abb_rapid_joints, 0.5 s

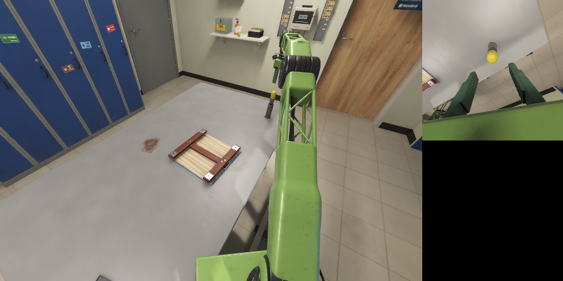R joints 19 60 32 0 88 -51, 1083 -351 289, 0 0 -100, 53 -85 -1, 64. Torso joints 580. Base. Head -5 42. Camera 23 187 748, 74 -7 -67, -9 -100 0
MoveAbsJ [19.0,60.1,32.4,0.1,87.6,-51.3], vmax, fine, tool0;
g_MoveTo 64.0;
Set_torso [580.0];
Set_base [0.0,0.0,0.0];
Set_head [-5.1,42.0];

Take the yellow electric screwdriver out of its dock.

MoveAbsJ [18.9,60.2,38.5,0.1,81.4,-51.2], vmax, fine, tool0;
g_MoveTo 55.4;
Set_base [-0.3,0.1,0.0];
Set_head [-4.9,42.1];
